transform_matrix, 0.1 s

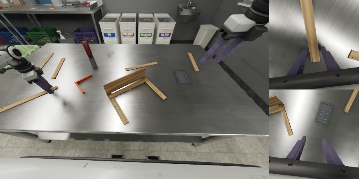R 515 -329 255, 20 4 -98, 18 -98 0, 56. L 516 590 13, 0 0 -100, 78 63 0, 50. Base. Head 2 51. Camera 146 2 485, 63 2 -78, 3 -100 0
right matrix: 0.963 0.177 0.205 0.515 0.173 -0.984 0.039 -0.329 0.208 -0.002 -0.978 0.255; gripper: 0.056
left matrix: -0.630 0.776 -0.001 0.516 0.776 0.630 -0.005 0.590 -0.003 -0.004 -1.000 0.013; gripper: 0.050
base: 0.000 0.000 0.000
head: 0.031 0.887

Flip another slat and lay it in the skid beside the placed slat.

left matrix: -0.630 0.776 -0.001 0.516 0.776 0.630 -0.004 0.590 -0.003 -0.003 -1.000 0.013; gripper: 0.020
